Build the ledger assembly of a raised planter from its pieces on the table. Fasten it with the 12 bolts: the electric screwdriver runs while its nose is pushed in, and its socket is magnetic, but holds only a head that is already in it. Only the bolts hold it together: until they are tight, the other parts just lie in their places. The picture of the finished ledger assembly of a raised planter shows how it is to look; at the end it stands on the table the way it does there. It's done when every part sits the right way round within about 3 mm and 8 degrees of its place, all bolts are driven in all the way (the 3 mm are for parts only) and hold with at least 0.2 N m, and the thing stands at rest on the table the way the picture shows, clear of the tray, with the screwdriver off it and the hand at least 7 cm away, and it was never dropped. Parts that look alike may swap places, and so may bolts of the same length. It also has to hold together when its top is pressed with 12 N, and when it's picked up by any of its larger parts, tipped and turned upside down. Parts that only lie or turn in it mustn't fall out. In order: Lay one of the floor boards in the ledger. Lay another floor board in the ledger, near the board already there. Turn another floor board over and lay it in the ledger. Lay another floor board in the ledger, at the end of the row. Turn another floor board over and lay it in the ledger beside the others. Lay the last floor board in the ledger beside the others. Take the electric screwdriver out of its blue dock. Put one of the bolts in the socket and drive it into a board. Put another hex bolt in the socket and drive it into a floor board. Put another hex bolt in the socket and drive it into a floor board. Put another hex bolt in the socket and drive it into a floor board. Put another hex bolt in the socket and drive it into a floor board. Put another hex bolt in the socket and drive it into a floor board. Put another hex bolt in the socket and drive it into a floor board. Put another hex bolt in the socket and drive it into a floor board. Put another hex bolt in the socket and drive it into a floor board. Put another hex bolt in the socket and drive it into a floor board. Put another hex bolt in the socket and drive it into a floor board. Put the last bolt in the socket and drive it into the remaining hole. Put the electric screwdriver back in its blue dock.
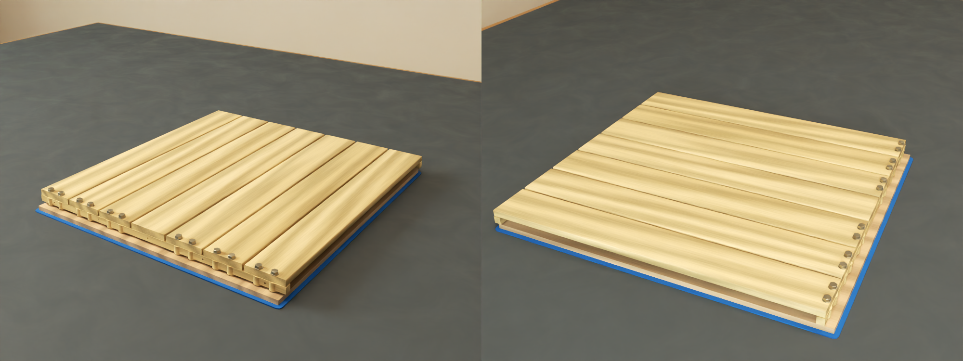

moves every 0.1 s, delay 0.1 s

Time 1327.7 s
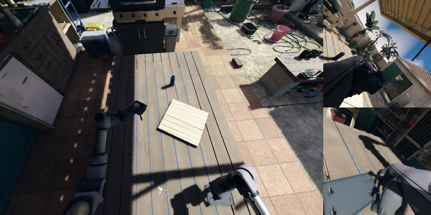C560 R578703228499600500419499441006t516532608i522561610m505544574r489540566l473538559e604635169 L483636321593489465465507406000t535438603i521464570m505465569r489468564l474468558e430649233 E500560

Li499492487m503492489r501488492l500491491
R500502500 Li499492487m503492489r501488492l500491491
Li499492487m503492490r501488492l500491491
Li499492487m503492490r501488492l500491491
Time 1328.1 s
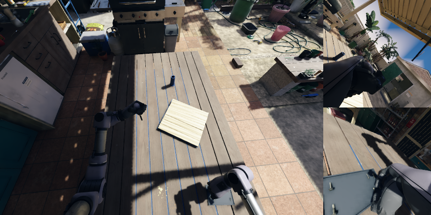C560 R578709228500600500419499441006t516532608i522561610m505544574r489540566l473538559e599639169 L484636321593489465465507406000t535438603i521464570m505465569r489468564l474468558e430649233 E500560

Li499492487m503492490r501488492l500491491
Li499492487m503492489r501488491l500491491
Li499492487m503492489r501488491l500491491
Li499492487m503492489r501488491l500491491
Li499492487m503492489r501488492l500491491
Li499492487m503492489r501488492l500491491
Li499492487m503492489r501488492l500491491
Li499492487m503492489r501488492l500491491
Li499492487m503492489r501488492l500491491
Li499492487m503492489r501488492l500491491
Li499492487m503492489r501488492l500491491
Li499492487m503492489r501488492l500491491
Li499492487m503492489r501488491l500491491
Li499492487m503492489r501488491l500491491
Li499492487m503492489r501488492l500491491
R497503500500505500500 Li499492487m503492490r501488492l500491491
R494506499500510500500 Li499492487m503492490r501488492l500491491
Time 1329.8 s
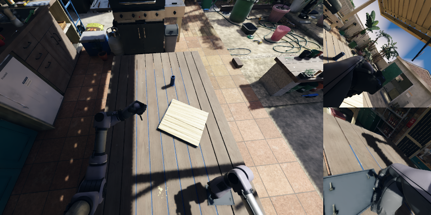C560 R578709228500600500419500442006t516532608i522561610m505544574r489540566l473538559e599639169 L483636321593489465465507406000t535438603i521464570m505464569r489468563l474468558e430649233 E500560

R495504499500509500500 Li499492487m503492489r501488492l500492491
R498501500 Li499492487m503492489r501488492l500492491
Li499492487m503492489r501488492l500491491
Li499492487m503492489r501488492l500491491
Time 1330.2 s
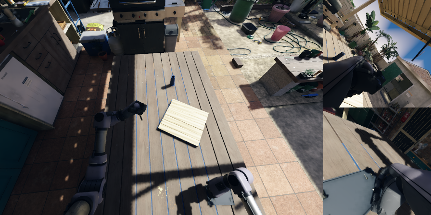C560 R577710228500600499413499450006t516532608i522561610m505544574r489540566l473538559e599638168 L484636321593489465465507406000t535438603i521464570m505464569r489468564l474468557e430649233 E500560

Li499492487m503492489r501488491l500491491
R500501500 Li499492487m503492489r501488491l500491491
R500503500 Li499492487m503492489r501488492l500491491
R500504500 Li499492487m503492489r501488492l500491491
R500504500 Li499492487m503492490r501488492l500491491
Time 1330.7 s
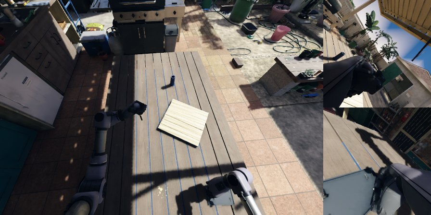C560 R577711228500600500413500450006t516532608i522561610m505544574r489540566l473538559e599638168 L483636321593489465465507406000t535438603i521464569m505464569r489468563l474468557e430649233 E500560

R500504500 Li499492487m503492489r501488492l500491491
R500504500 Li499492487m503492489r501488492l500491491
R500504500 Li499492487m503492489r501488492l500491491
R500500500 Li499492487m503492489r501488492l500491491
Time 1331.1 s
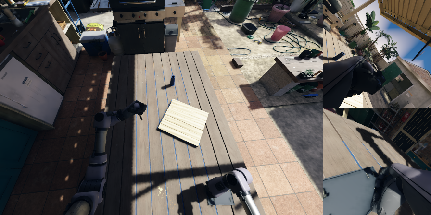C560 R577713228500600500413499450005t516532608i522561609m505544574r489540566l473538559e597639168 L484636321593489465465507406000t535438603i521464570m505464569r489468563l474468557e430649233 E500560

Li499492487m503492490r501488492l500491491
Li499492487m503492490r501488492l500491491
Li499492487m503492489r501488492l500491491
Li499492487m503492489r501488491l500491491
Li499492487m503492489r501488491l500491491
Rt499501500 Li499492487m503492489r501488492l500491491
Rt500501500i500499500 Li499492487m503492489r501488492l500491491
R500501501t500504499i500497499m500500499r500500499l500500499 Li499492487m503492490r501488492l500491491
Rt501506498i500494498m500500497r500500497l500500497 Li499492487m503492489r501488492l500491491
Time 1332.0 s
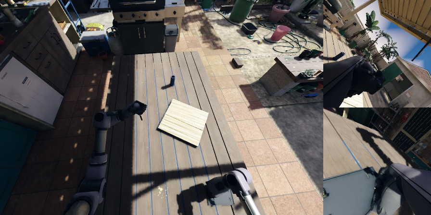C560 R577712228500600500413499450004t515533608i522561609m505544574r489540566l473538559e597639168 L483636321593489465465507406000t535438603i521464570m505464569r489468563l474468557e430649233 E500560

R500501500i500495498 Li499492487m503492489r501488492l500491491
R500501500t501504498i500496498m500500497r500500497 Li499492487m503492489r501488492l500491491
R500502500t500502500m500500497r500500497l500500498 Li499492487m503492489r501488492l500491491
Rt499496502i500503502m500499500r500500499l500500499 Li499492487m503492489r501488492l500491491
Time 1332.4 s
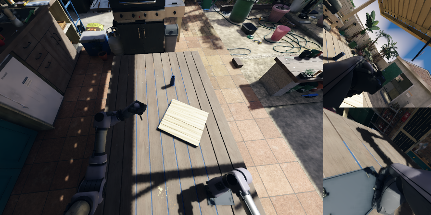C560 R577713228500600500413500450000t516538606i522555607m505544571r489540563l473538557e597639168 L484636321593489465465507406000t535438603i521464570m505464569r489468563l474468557e430649233 E500560

Rt499496503i500503503m500500504r500500504l500500503 Li499492487m503492490r501488492l500491491
Rt499498502i500502502 Li499492487m503492490r501488492l500491491
R500502500t500502500i500498500m500500501r500500502l500500502 Li499492487m503492489r501488492l500491491
Rt500504499i499496499m500500497r500500497l500500498 Li499492487m503492489r501488491l500491491
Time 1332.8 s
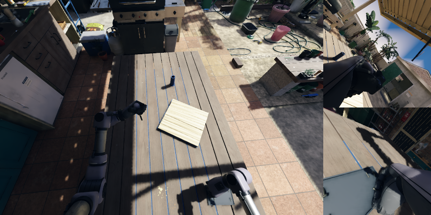C560 R577713228500600500413500450000t516537607i522556608m505543573r489540565l473538558e597639168 L484636321593489465465507406000t535438603i521464570m505464569r489468564l474468557e430649233 E500560

Rt500504499r500500497 Li499492487m503492489r501488491l500491491
R499501500t500504499i500497499m500500497r500500497 Li499492487m503492489r501488492l500491491
Rm500500497r500500497l500500498 Li499492487m503492489r501488492l500491491
R499502500i500498499m500500497l500500498 Li499492487m503492490r501488492l500491491
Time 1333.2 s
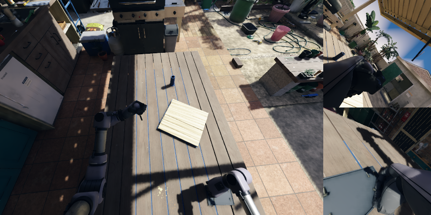C560 R577713228500600500413500450000t516540607i521553608m505543570r489540562l473538556e597639168 L484636321593489465465507406000t535438603i521464569m505464569r489468563l474468557e430649233 E500560

Rt501504499i500497499m500500497r500500497l500500498 Li499492487m503492489r501488492l500491491
Rm500500497r500501497l500501498 Li499492487m503492489r501488492l500491491
Rm500500497l500501498 Li499492487m503492489r501488492l500491491
Rm500500497r500501498l500501498 Li499492487m503492489r501488492l500491491
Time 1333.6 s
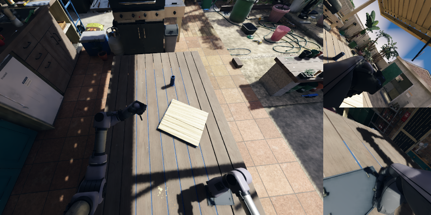C560 R577713228500600500413500450000t516540607i521553608m505544566r488541558l473538554e597639168 L484636321593489465465507406000t535438603i521464570m505464569r489468563l474468557e430649233 E500560

Rm500501498r500501498l500501498 Li499492487m503492489r501488492l500491491
Ri500496498m500501498 Li499492487m503492489r501488492l500491491
R500500500r500501499l500501499 Li499492487m503492489r501488492l500491491
R500497500m500501499 Li499492487m503492489r501488492l500491491
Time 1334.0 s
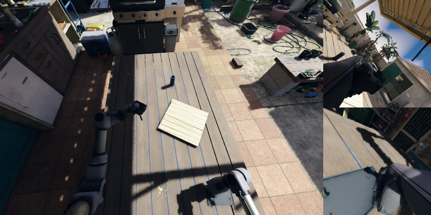C560 R577713228500600500413500450000t516540607i521553608m505544563r488542556l472539551e597639168 L484636321593489465465507406000t535438603i521464570m505464569r489468563l474468557e430649233 E500560

R500493500r500501500 Li499492487m503492490r501488492l500491491
R500490500 Li499492487m503492490r501488491l500491491
R500491500t500502500i500497499m500500501r500500501 Li499492487m503492489r501488491l500491491
Rm500499502r500499502l500500501 Li499492487m503492489r501488492l500491491
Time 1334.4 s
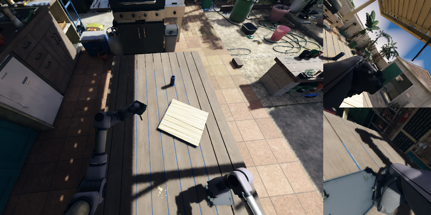C560 R577709228500600500413500450000t516541607i521553608m505545563r488543556l472540551e600637168 L484636321593489465465507406000t535438603i521464569m505464569r489468563l474468557e430649233 E500560

Rm500499503 Li499492487m503492489r501488492l500491491
R499500500500500501500t501503499i500497498r500499502l500499502 Li499492487m503492489r501488492l500491491
Rm500500502 Li499492487m503492489r501488492l500491491
Li499492487m503492489r501488492l500491491
